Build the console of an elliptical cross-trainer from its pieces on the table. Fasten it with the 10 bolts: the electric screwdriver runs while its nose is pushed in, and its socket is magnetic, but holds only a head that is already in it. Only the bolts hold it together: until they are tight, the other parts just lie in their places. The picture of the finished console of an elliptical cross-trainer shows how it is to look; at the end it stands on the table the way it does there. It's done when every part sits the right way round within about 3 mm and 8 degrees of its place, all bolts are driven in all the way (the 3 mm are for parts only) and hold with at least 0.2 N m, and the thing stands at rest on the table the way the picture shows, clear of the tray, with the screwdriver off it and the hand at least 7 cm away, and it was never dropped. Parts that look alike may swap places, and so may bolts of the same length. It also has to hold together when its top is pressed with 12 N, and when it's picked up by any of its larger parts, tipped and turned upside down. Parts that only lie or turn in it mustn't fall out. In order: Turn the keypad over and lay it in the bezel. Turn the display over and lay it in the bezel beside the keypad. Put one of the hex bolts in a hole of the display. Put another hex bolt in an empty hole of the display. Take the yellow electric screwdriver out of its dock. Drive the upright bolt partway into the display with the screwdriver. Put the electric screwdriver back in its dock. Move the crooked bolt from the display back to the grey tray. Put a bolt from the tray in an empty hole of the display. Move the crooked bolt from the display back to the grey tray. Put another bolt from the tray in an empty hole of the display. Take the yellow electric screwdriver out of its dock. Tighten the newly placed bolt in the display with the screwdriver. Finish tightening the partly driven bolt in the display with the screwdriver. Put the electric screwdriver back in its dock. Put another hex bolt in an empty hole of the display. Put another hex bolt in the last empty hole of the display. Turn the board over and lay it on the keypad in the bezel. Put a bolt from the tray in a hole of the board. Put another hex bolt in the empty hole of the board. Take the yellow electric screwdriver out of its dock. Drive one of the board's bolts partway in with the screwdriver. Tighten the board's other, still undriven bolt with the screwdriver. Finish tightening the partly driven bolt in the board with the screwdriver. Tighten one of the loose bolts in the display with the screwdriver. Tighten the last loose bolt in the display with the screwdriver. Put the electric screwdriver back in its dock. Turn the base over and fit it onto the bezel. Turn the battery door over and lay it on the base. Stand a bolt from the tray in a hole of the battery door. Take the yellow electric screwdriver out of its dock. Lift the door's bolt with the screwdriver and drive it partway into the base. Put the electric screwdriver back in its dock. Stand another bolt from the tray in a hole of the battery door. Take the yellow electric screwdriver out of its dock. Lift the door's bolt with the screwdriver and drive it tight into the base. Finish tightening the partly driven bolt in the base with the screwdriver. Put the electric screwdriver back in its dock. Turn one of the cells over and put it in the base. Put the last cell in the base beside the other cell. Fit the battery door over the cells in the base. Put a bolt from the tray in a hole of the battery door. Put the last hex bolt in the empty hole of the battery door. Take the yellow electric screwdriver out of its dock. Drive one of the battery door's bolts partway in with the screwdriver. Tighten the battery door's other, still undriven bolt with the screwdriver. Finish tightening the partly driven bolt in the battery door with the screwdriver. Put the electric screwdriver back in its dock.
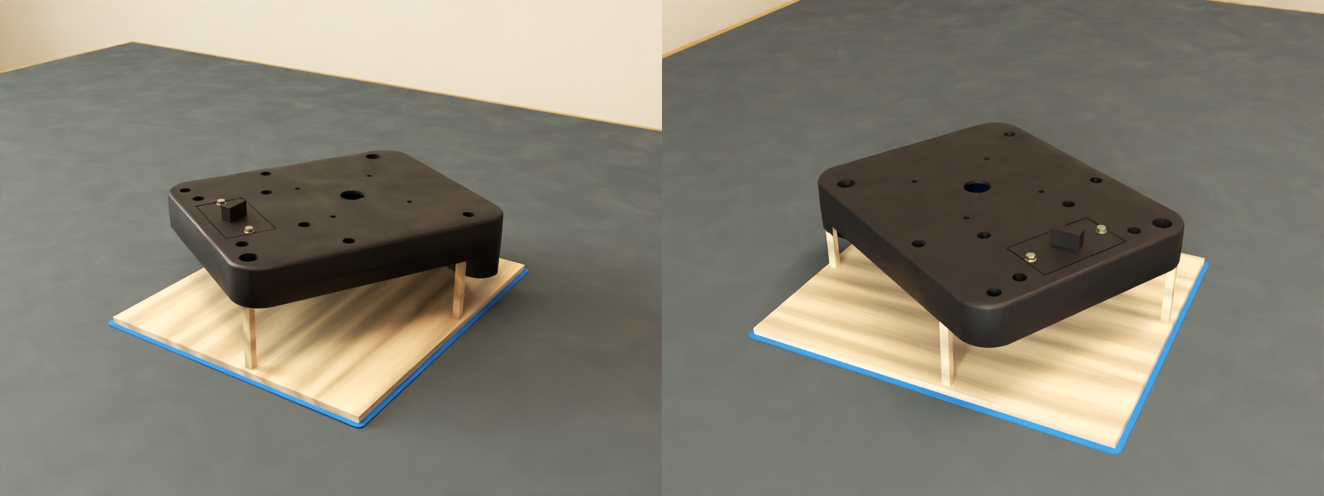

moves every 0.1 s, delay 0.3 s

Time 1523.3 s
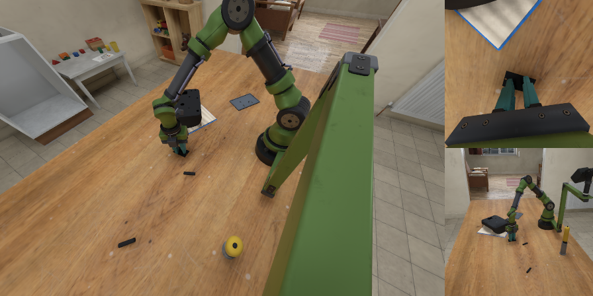C554 R453630341500600500600500504021e506522365

hold
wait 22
R499492501500499500500
R499482502500497500500
R497477507501493499500
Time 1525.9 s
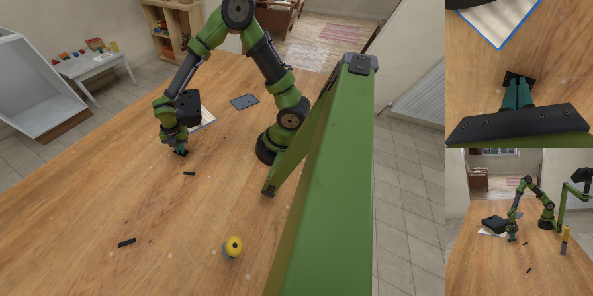C554 R453630341500600500600500504006e506522365

R495476513501488497500
R493478518501484496500
R492480522502483496500
R492482524502483497500
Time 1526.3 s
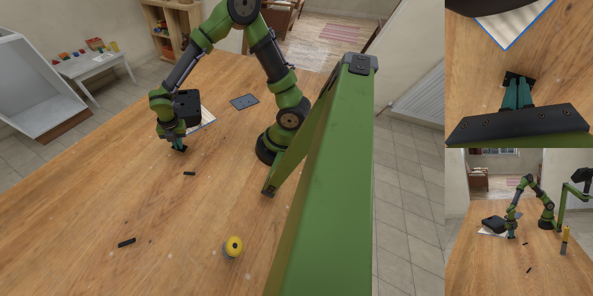C554 R452622343501600501599499512006e509519365

R492482526502483498500
R493482529502483498500
R492483532501483499500
R491483537501484500500
